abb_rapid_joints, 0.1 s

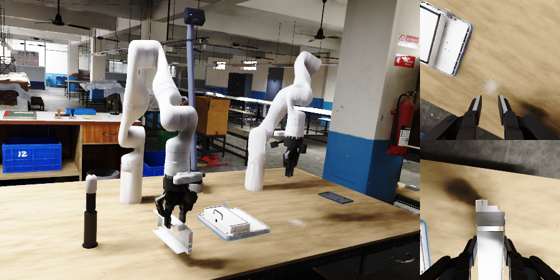R joints -8 38 -10 88 5 56 5, 566 -334 127, -2 4 -100, 14 -99 -4, 40. L joints -34 28 -67 110 30 57 106, 421 229 205, 5 -5 -100, -47 88 -7, 29. Camera 1456 -725 551, -86 47 -18, 47 88 8
T_ROB_R: MoveAbsJ [-8.2,38.4,-10.5,87.6,5.4,55.9,5.1], vmax, fine, tool0;
T_ROB_R: g_MoveTo 40.2;
T_ROB_L: MoveAbsJ [-34.3,28.2,-67.2,110.2,29.9,57.5,106.4], vmax, fine, tool0;
T_ROB_L: g_MoveTo 29.3;

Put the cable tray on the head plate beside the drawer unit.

T_ROB_R: MoveAbsJ [-10.6,41.7,-15.2,80.3,1.2,67.0,12.2], vmax, fine, tool0;
T_ROB_R: g_MoveTo 30.8;
T_ROB_L: MoveAbsJ [-28.7,26.9,-66.5,110.4,28.9,53.3,99.3], vmax, fine, tool0;
T_ROB_L: g_MoveTo 37.7;
